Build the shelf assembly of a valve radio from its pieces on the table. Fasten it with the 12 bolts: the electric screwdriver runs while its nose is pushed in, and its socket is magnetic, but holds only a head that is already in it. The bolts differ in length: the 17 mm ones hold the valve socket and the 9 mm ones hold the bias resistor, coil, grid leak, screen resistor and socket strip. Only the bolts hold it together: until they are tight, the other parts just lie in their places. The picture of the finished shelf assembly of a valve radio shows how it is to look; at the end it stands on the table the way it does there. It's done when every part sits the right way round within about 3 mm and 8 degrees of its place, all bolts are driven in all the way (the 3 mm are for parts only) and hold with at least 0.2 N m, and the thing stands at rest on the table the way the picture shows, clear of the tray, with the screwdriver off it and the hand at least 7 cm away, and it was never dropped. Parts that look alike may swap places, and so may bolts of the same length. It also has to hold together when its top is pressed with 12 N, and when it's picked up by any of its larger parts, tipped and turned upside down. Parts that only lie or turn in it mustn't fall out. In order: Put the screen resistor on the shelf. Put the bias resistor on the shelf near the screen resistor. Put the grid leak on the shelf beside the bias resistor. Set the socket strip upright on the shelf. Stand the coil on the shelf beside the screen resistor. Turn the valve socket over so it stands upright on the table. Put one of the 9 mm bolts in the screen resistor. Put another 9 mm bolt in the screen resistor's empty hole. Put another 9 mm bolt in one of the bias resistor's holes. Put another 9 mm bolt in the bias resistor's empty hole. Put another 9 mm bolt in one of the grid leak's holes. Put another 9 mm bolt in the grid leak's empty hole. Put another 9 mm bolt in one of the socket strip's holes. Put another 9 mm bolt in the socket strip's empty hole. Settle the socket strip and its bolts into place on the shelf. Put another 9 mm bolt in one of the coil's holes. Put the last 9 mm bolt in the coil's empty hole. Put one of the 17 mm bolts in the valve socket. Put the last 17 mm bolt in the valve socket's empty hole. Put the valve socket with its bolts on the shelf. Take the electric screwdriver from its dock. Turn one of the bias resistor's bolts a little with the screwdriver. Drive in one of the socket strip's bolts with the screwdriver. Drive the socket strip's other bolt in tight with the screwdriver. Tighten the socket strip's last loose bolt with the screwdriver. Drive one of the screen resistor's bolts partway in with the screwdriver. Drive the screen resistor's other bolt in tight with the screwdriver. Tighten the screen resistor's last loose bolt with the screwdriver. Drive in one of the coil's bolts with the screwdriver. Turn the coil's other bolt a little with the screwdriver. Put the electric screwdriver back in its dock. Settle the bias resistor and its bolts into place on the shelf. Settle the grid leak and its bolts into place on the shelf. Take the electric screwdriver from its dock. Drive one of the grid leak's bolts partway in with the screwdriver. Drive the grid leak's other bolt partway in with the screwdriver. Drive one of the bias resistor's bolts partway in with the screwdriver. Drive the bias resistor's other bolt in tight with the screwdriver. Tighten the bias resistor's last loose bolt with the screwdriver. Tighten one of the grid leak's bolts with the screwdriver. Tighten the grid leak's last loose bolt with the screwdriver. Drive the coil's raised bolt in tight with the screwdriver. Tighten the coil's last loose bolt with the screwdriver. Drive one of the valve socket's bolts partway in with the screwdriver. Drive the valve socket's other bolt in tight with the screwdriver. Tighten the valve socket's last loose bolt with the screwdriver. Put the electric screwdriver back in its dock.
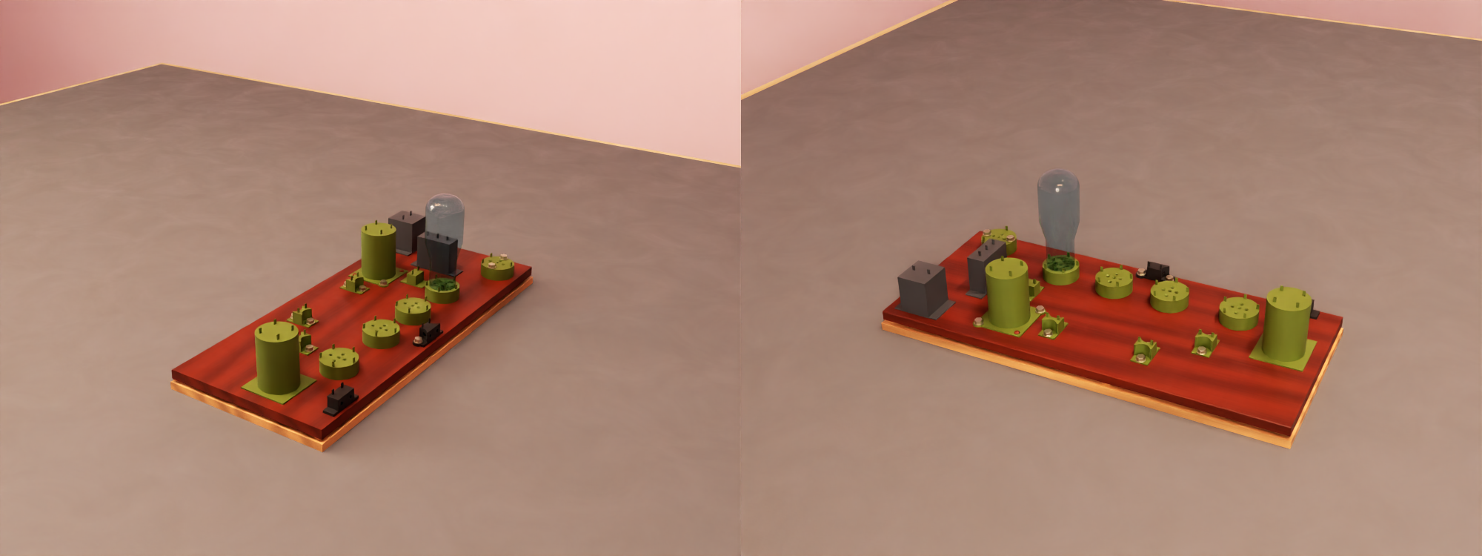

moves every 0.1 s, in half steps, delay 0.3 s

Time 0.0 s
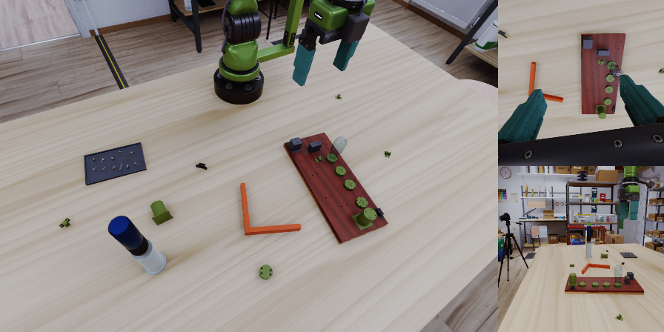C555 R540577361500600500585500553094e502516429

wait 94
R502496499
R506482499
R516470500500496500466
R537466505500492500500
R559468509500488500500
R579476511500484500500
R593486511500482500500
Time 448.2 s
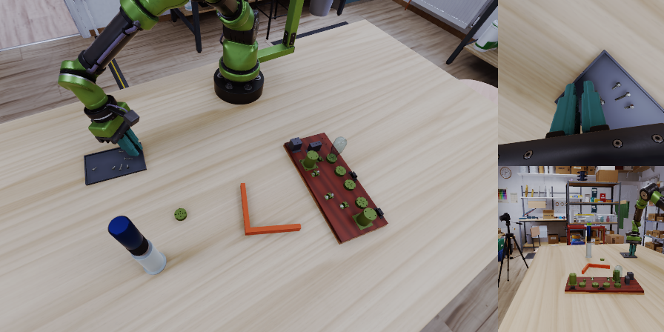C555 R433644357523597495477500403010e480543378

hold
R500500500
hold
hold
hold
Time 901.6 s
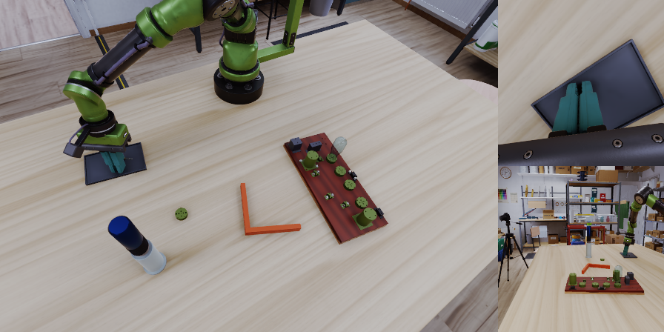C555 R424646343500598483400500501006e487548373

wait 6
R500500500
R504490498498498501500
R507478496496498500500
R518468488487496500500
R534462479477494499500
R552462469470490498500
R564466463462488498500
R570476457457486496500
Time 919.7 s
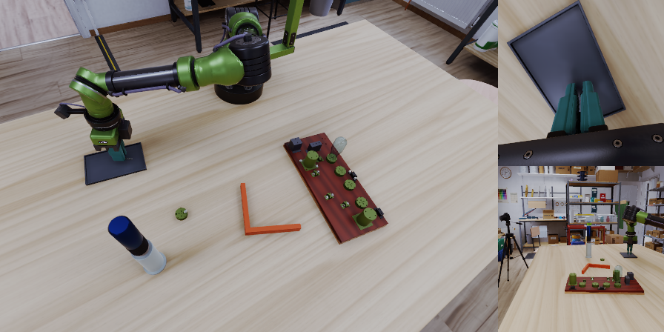C555 R424643351490599499489500599008e505571360

R500510500500502500500
R500508500
R500506500500500500492
hold
hold
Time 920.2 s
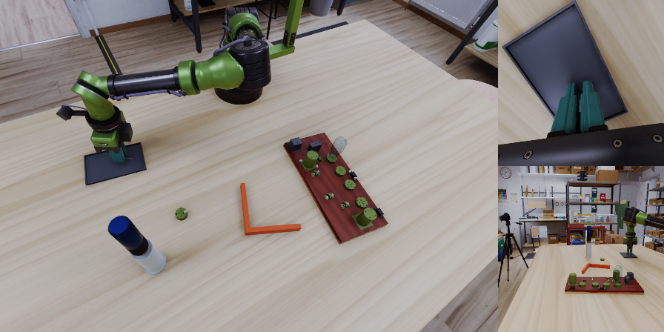C555 R423645352489599500491499600008e505573360

hold
hold
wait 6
Re491466509
hold
hold
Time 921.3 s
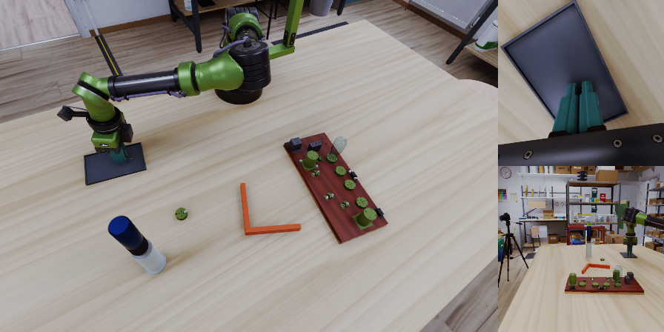C555 R423646352489599500491499600006e505573359

hold
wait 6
R504492498499498503500
R507480496500494504500
R515468490499484510500
R523462480496472518500
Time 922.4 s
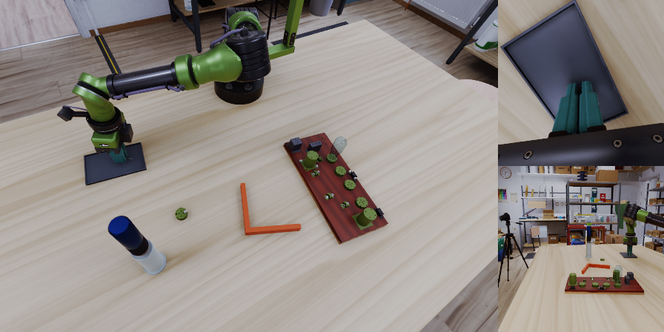C555 R423646352489599500491499600006e504569361

R533464473493460524500
R539468467491452530500
R543472465486448533500
R544478464482448530500
R547484461479446528500e556474540
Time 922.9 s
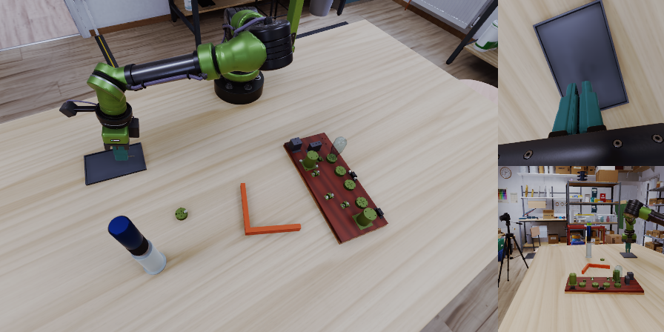C555 R428638348477597493471500596006e516564364

R550490459478446526500
R553492460475446525500
R555494459471446523500e529504516
R556492456468446517500
R558492457467446515500e508528489
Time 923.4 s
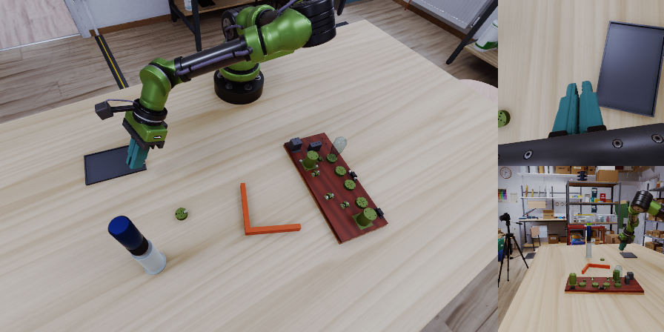C555 R441632337462584461429500570006e534557375

R559494458466446512500
R560496460465444510500
R562498464463444507500e462528464
R565502465462446502500
R560506467467450498500
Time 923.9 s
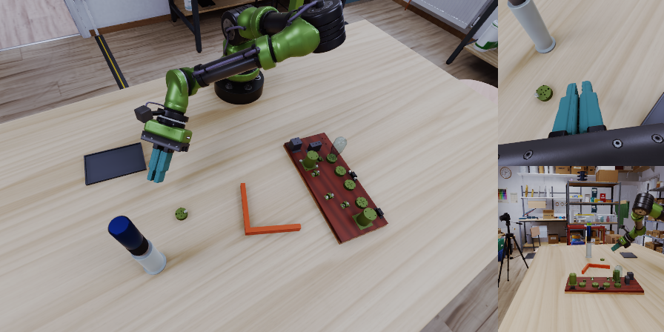C555 R456631326479561424404500527006e538562375

R552508474472456495500
R542510481477464495500e460540469
R532514487483472493500
R520514491488482495500
R511514494495490498500
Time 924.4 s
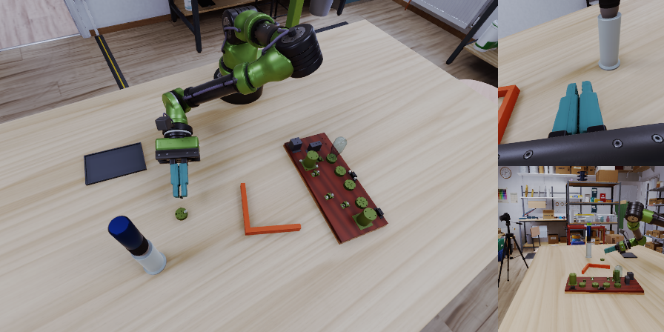C555 R472631317518534408402500481006e527570366

R505510497497494499500
hold
hold
hold
hold
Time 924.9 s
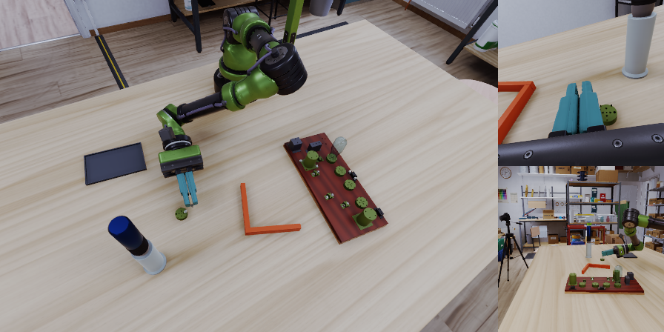C555 R477635315533523409406500466006e522576362

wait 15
R495502498
R487504493
R482504492
R481504494
R481502494
R480504493
